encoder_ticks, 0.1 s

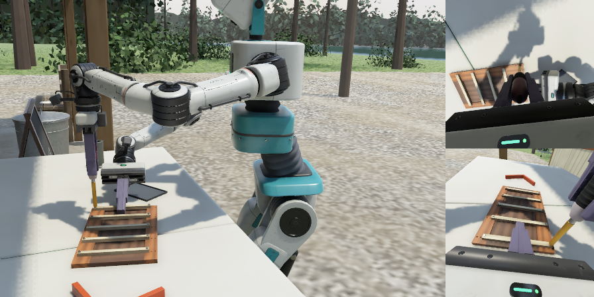R joints 53 -8 -75 44 113 -45 100, 454 269 783, -12 88 -46, 99 13 0, 0. L joints 76 39 -69 81 78 -101 48, 532 245 894, -2 0 -100, 14 -99 -1, 30. Torso joints 335. Base. Camera 201 1351 1257, -3 -97 -26, -100 2 2
2650,1952,1200,2551,3332,1536,3186,0,2912,2486,1259,2972,2934,904,2591,30,335,0,0,2048

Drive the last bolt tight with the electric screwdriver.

2650,1942,1189,2525,3324,1531,3188,0,2906,2486,1257,2967,2932,912,2586,0,334,0,0,2048
